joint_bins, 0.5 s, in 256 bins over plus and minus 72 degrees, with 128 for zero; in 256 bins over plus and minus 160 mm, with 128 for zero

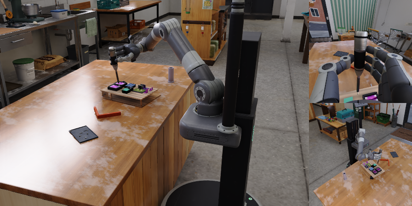R joints 31 45 -18 75 29 140 -89, 661 -190 270, 40 90 -15, 92 -40 3, 27, tips 0 -28 176, 30 22 177, 0 22 177, -30 22 178. Torso joints 587. Base. Camera -206 1396 751, 34 -86 -39, -93 -36 -2

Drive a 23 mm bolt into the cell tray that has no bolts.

153 154 157 87 112 143 136 21 128 128 128 128 128 128 128 128 128 128 128 128 129 128 128 128
